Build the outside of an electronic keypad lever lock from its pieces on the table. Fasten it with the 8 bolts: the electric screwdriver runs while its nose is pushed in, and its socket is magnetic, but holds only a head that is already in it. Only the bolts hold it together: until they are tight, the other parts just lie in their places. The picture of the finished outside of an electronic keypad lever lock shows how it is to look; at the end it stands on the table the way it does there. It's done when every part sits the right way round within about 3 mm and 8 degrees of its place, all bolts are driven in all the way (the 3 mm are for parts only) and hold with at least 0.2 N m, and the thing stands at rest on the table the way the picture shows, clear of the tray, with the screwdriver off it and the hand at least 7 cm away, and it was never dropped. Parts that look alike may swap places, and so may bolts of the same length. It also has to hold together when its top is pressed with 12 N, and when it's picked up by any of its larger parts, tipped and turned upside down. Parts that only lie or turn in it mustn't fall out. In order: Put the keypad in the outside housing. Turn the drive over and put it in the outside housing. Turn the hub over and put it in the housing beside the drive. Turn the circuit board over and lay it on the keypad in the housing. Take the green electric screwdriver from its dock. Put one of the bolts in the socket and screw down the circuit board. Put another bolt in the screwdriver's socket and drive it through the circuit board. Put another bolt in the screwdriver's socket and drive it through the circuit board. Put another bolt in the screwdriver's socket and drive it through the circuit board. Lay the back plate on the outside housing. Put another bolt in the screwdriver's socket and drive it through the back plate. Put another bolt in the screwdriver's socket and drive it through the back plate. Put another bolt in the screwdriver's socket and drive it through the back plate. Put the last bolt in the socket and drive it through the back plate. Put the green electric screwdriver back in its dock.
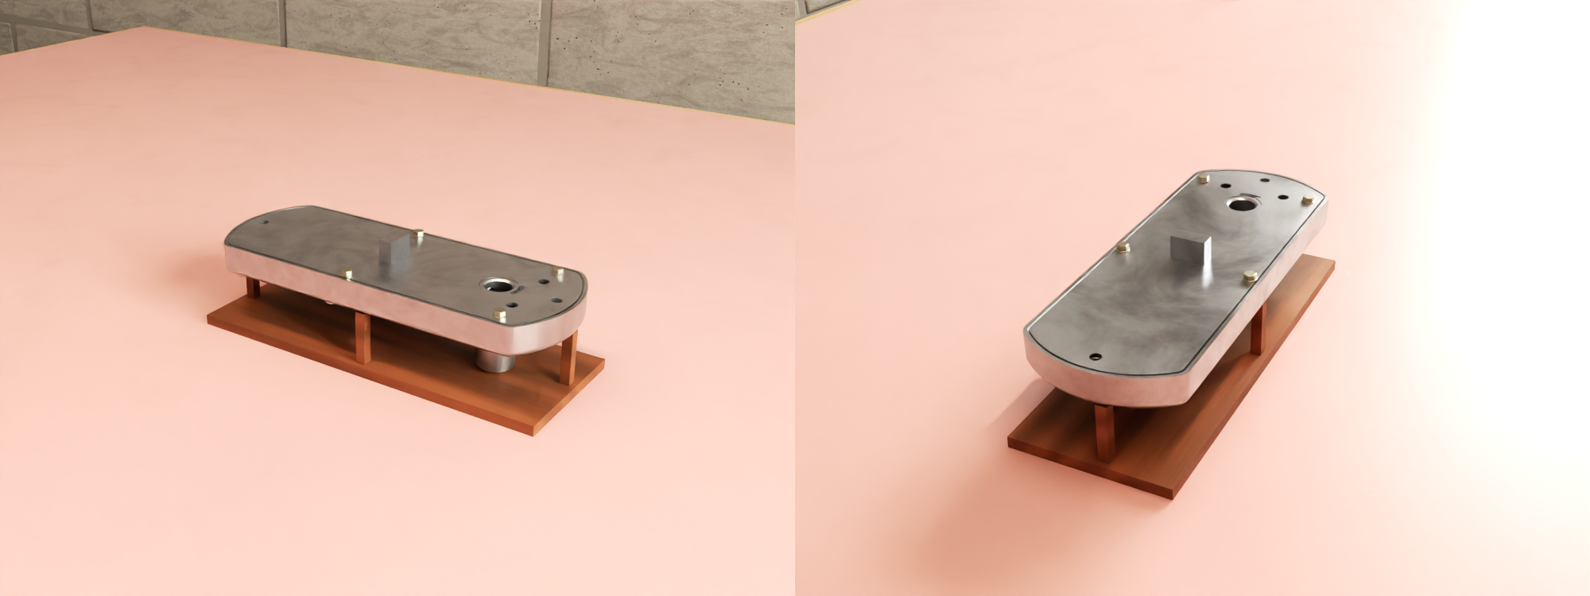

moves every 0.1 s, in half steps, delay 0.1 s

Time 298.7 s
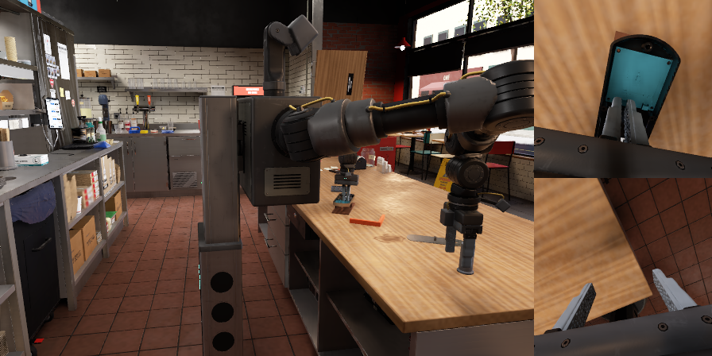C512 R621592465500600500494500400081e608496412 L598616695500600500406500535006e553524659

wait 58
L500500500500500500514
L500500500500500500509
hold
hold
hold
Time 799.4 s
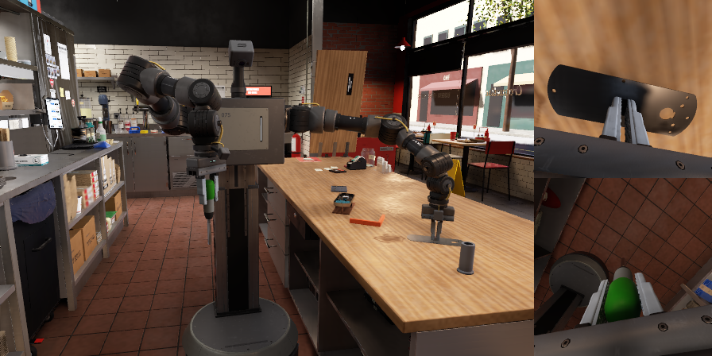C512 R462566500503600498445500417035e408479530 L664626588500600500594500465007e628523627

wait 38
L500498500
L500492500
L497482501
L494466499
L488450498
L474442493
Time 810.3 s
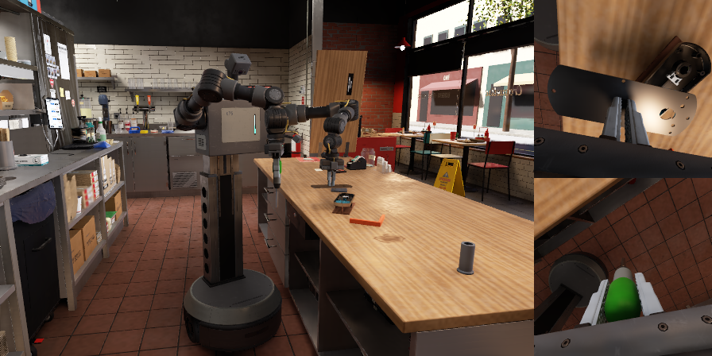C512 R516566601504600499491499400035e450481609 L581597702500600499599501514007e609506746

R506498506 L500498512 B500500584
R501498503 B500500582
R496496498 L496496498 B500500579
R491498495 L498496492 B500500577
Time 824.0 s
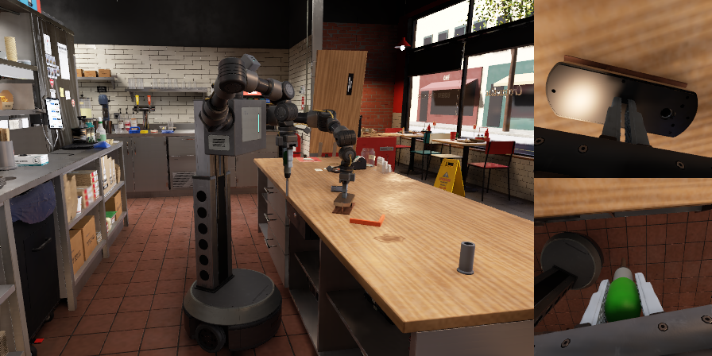C512 R522561622503600501533500406035e471473589 L597613700498600501534499594007e581519752

hold
L500500500499500497500
hold
hold
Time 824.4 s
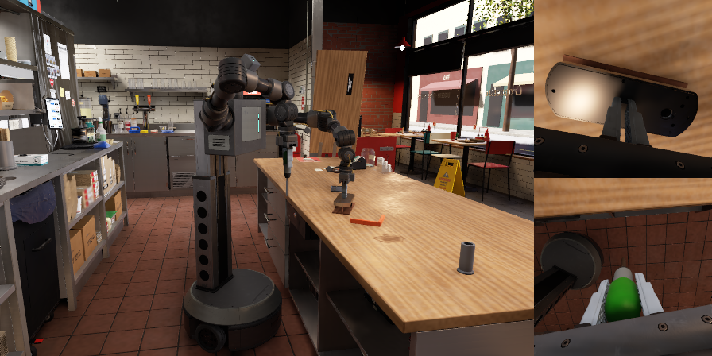C512 R522561622503600501533500406035e471473589 L597613700500600501534499594007e581519752

hold
L499500502
hold
L498500499
L498500499500500500500
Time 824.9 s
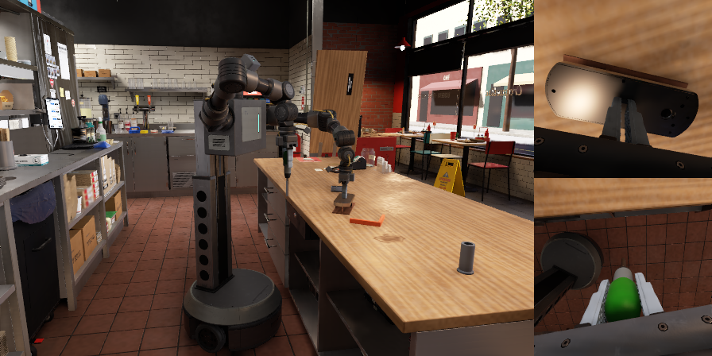C512 R523561622503600501533500406035e471473589 L597613700500600501534499594007e581519753

hold
hold
L500500500
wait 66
L498500499500500500515
L498502499500500500509
hold
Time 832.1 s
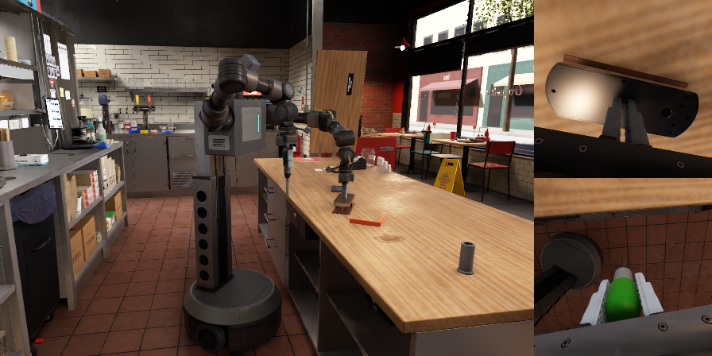C512 R522561622503600501533500406035e471473589 L597613700500600501534499594007e581519753

L499500502
hold
hold
hold
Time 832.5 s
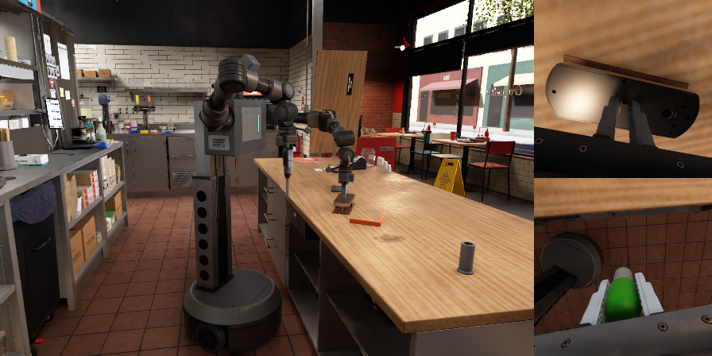C512 R522561622503600501533500406035e471473589 L597613699500600501534499594016e581519753

L500498500
L500496500
L500486500
L499476502
L499466502
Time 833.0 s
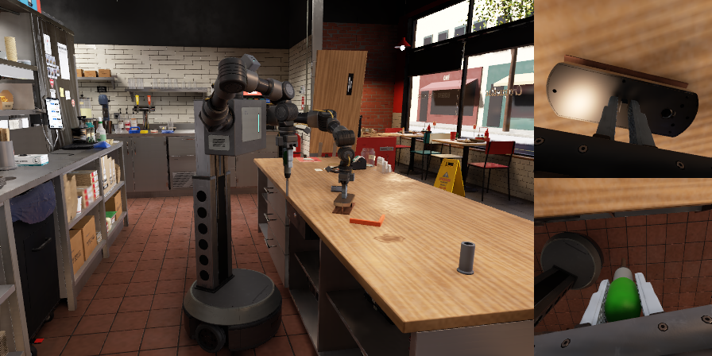C512 R523561622503600501533500406035e471473589 L597612699500600501534499594016e581519753

L499462502
L499464502
L498472499
L497486501
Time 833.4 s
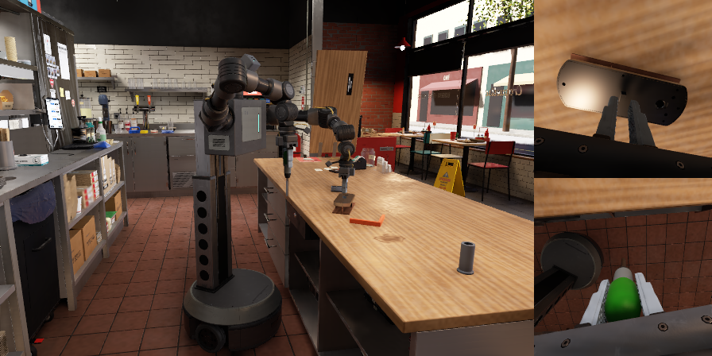C512 R522561622503600501533500406035e471473589 L597605700500600500534499594016e582514754

L500494500
hold
hold
hold
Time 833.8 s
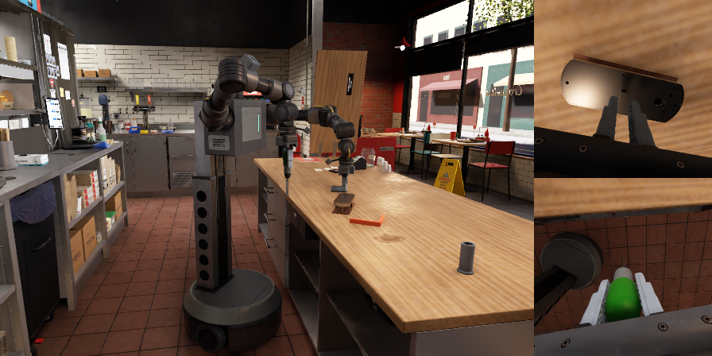C512 R523561622503600501533500406035e471473589 L597604700500600501534499594016e582513754

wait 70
L500494500
L500488500
L500480500
L501476503
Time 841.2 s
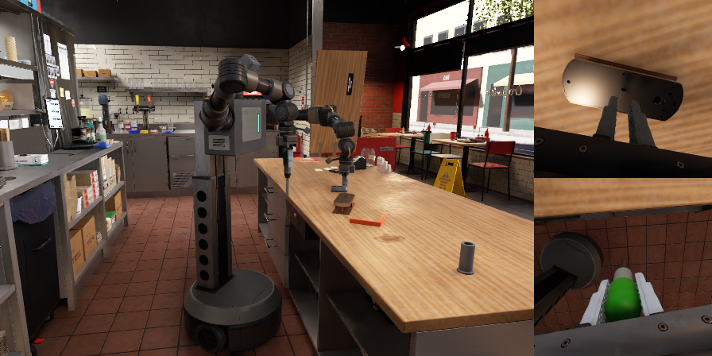C512 R523561622503600501533500406035e471473589 L597602699500600501534499594016e582513754

L501476503
L499482502e500478500
L500486500
L500490500e497478496
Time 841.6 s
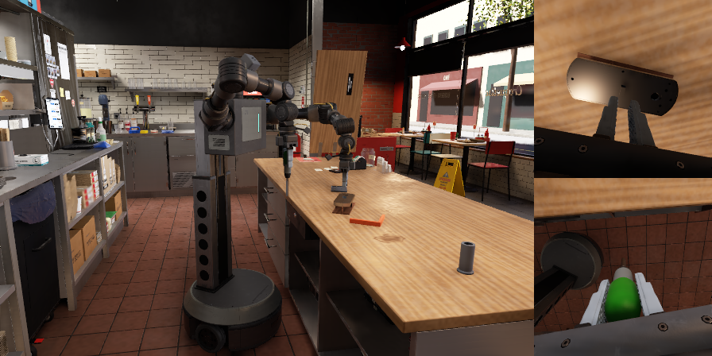C512 R523560622503600501533500406035e471473589 L597598700500600501534499594016e582510755

hold
hold
hold
hold
hold
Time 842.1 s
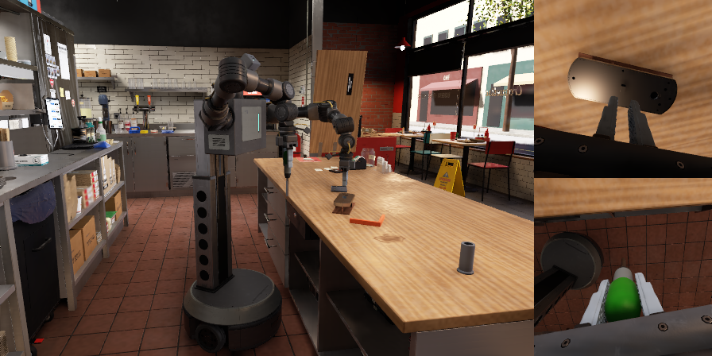C512 R522561622503600501533500406035e471473589 L597597700500600501534499594016e582507754

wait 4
R503498504 L500498504 B500500507
R515498510500496500500 L505498521500496500500 B500500521
R535498524500492500500 L511500547500492500500 B500500538
R551496540500486500500 L514502569500488500500 B500500553
R555496549497486501500 L512502577497486501500 B500500564
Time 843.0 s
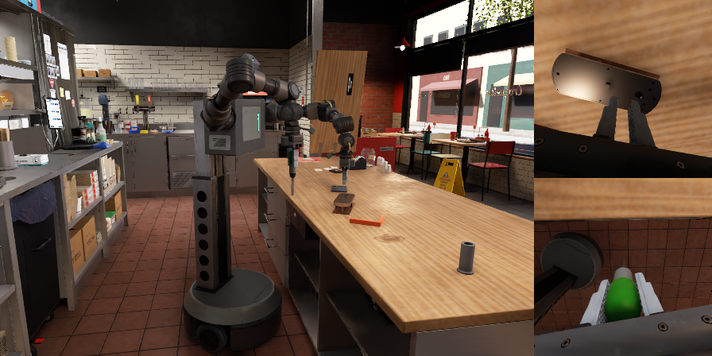C512 R531561627504600502540500408035e482473592 L599597711501600501526499596016e582507765

R546496546498488499500 L506500572497486501500e510494569 B500500571
R530496537498490499500 L500498555500490500500 B500500573
R514496521 L494496531 B500500573
R503498506 L494498511500498500500 B500500568
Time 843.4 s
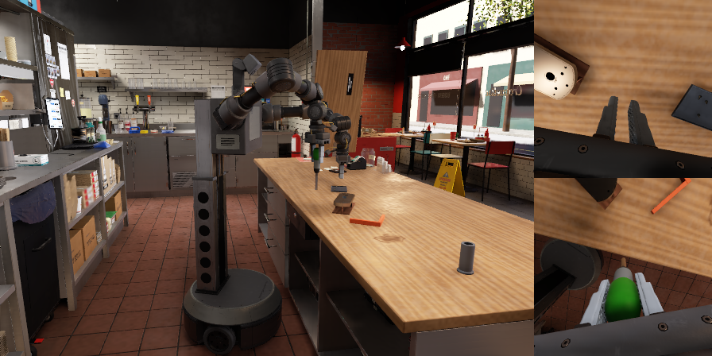C512 R559561655503600502564499423035e518471609 L601597754500600500499500600016e574506803

R496498491 L499500490500500500500 B500500558
R487498477502506501500 L505500471500504500500 B500500546
R476498460502510501500 L512498449500510500500 B500500530
R469498444503512499500 L516496433500512500500 B500500514
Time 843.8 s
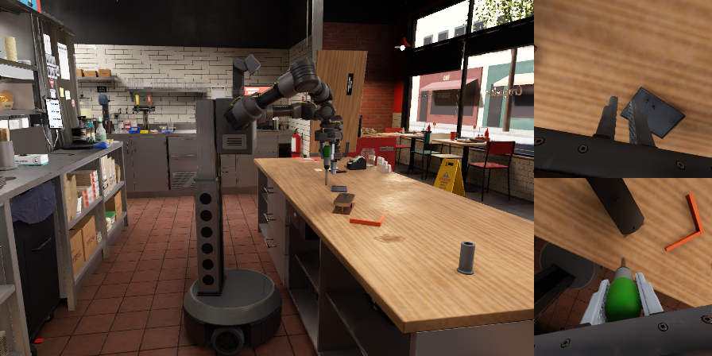C512 R571561674502600502576499435035e538472622 L596597779500600500482500598016e560506823

R466500438501514498500 L516498425502514501500
R469500444500512500500 L514498433503512499500
R477498462499508502500 L509500455501510498500
R488496484499504502500 L506500481
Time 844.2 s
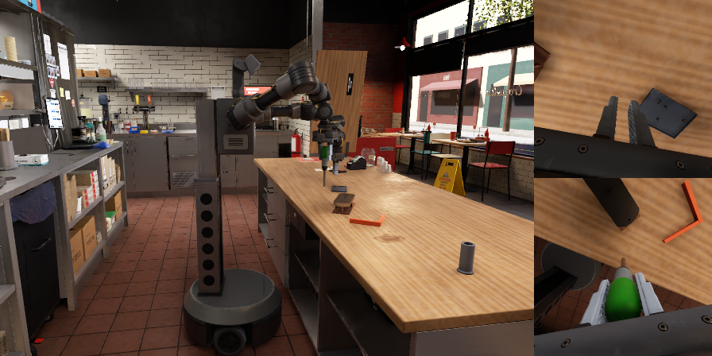C512 R566561666503600503572500430035e534473614 L598597769500600501488499599016e561507812

R494496499 L503502495
hold
hold
hold
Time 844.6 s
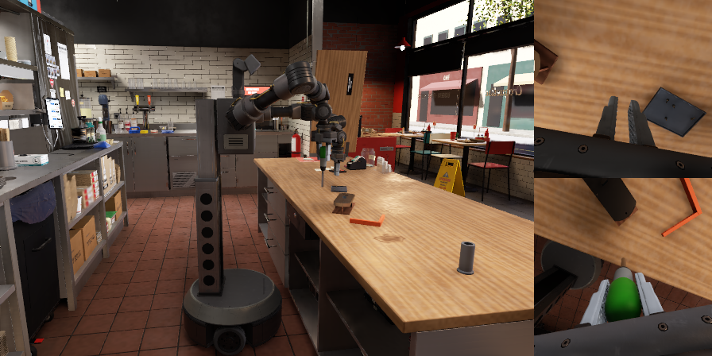C512 R565560664502600502571500429035e533474612 L599597767500600500490500599016e561507809

hold
hold
hold
hold
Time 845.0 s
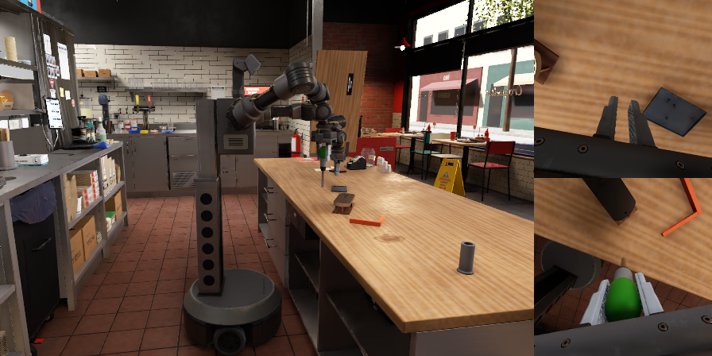C512 R565561664502600503571500429035e533474612 L599597766500600500490500600016e561507809

hold
hold
hold
hold
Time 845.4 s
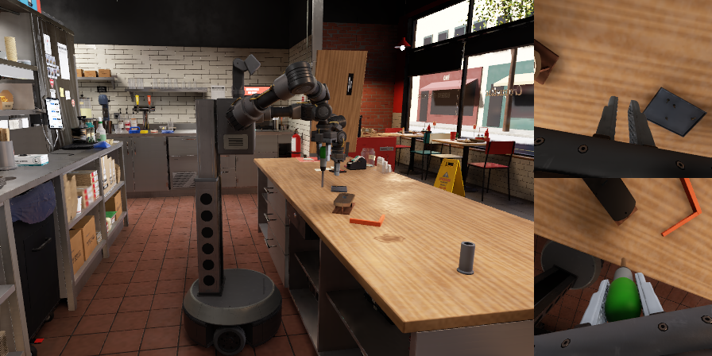C512 R565561664502600503571500429035e533474612 L599597766500600500490500600016e561507809

hold
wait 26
L501502510
L503506520500498500497
L507514541500494500507
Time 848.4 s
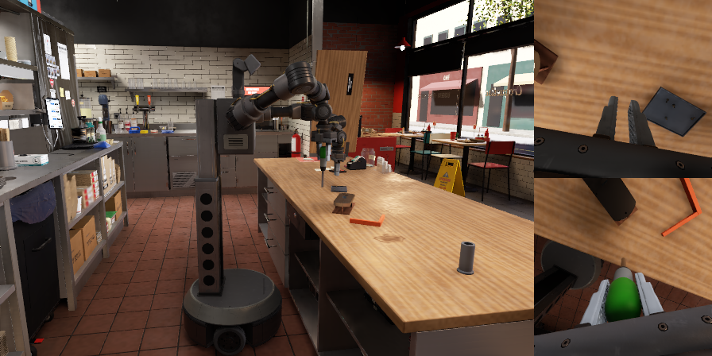C512 R565561664502600503571500429035e533474612 L599598767500600501490499599016e561507810

L511522559500490500505
L518528579500488500500
L522530592497486501500
L522532592497488501500
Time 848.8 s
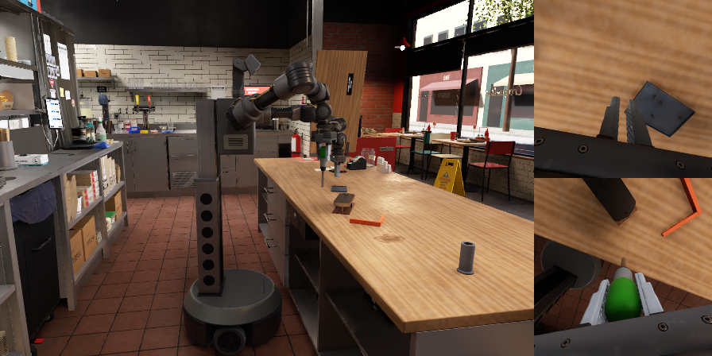C512 R565561664502600503571500429035e533474612 L602602780500600501483499599011e560510817

L523536588500488500500
L518536571500492500500e493518526
L514534553500494500503
L509528534
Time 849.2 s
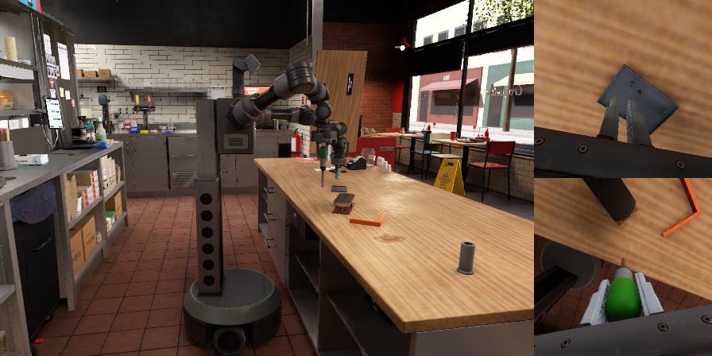C512 R565560664502600503571500429035e533474612 L606609796499600499476500597011e559515825

L505518516501498498497
L501508507
L498506504
hold
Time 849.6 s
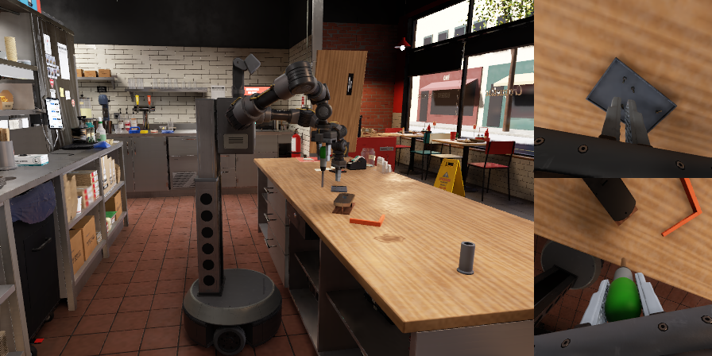C512 R565561664502600503571500429035e533473612 L607613799500600500475500597008e558517826

hold
hold
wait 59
L498504499
L496512498500502500500
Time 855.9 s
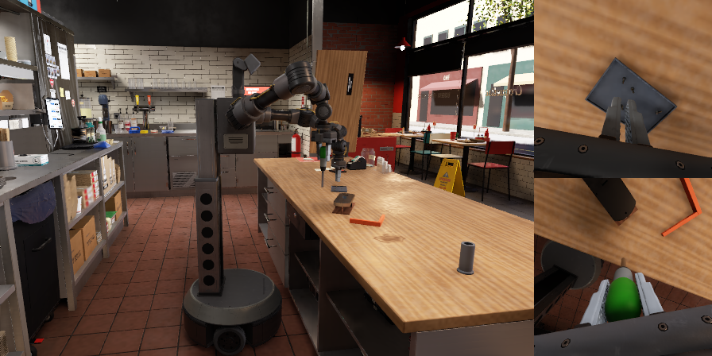C512 R565561664502600503571500429035e533473612 L607613799500600500475500597008e558517826

L493524496500506500500
L490536497500508500500
L490542497500508500500
L490544497500508500500
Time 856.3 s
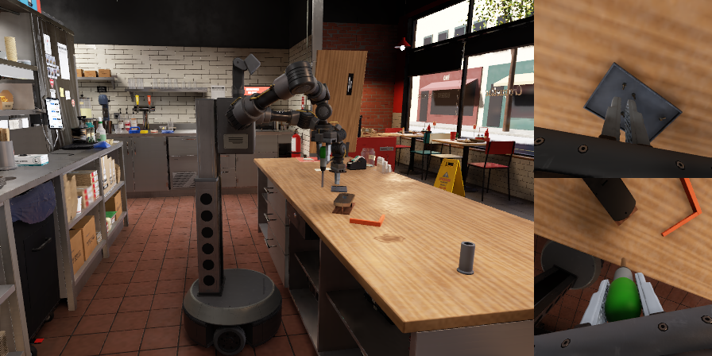C512 R565561664502600503571500429035e533473612 L605618799500600500479500598008e558520826

L495538497
L495532497
L498520499
L498510499
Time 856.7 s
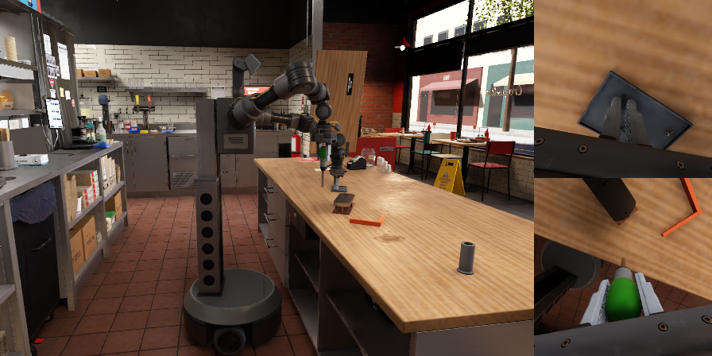C512 R565561664502600503571500429035e533473612 L604626798500600500482500598008e558525824

L500502500500502500500
hold
L500502500500500500492
hold
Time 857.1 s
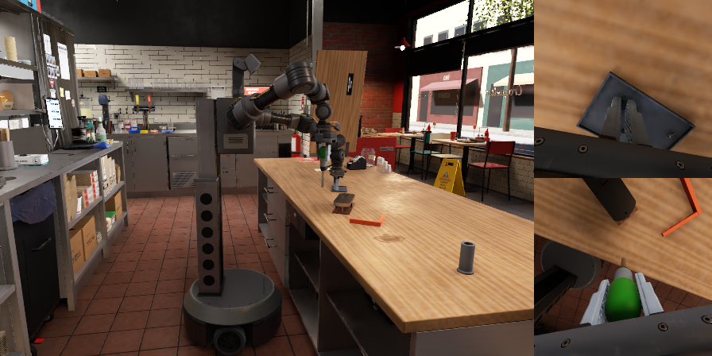C512 R565561664502600503571500429035e533473612 L604626798500600500482500598008e558526824

hold
hold
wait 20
R501498503 L500500500
R502498508 L500494500
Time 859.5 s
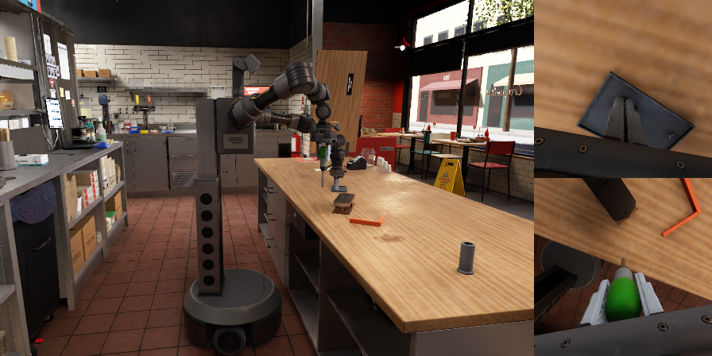C512 R565561664502600503571500429035e533473612 L604626798500600500482500598001e558526824

R504498518 L499484497498504499500
R508496532 L498474495496514500500
R510494544 L497472494491528500500e499470518
R515494556 L497472489488548498500
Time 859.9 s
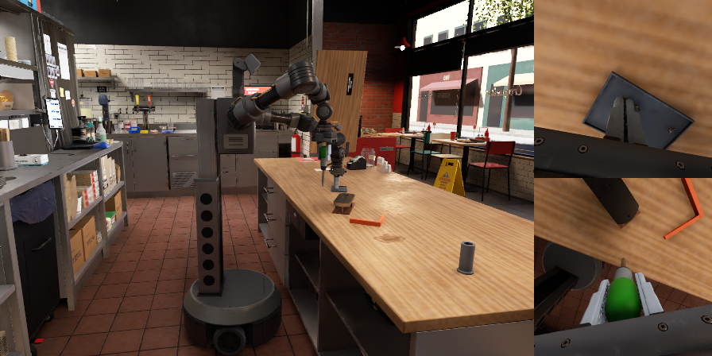C512 R566560668502600503570500429035e535473615 L604623797500600498488502599001e558525825

R516494562 L494476485482566495500
R519496565 L491482479477586492500
R519496565 L490488476473596487500
R520494563 L489490474472600480500e489482537
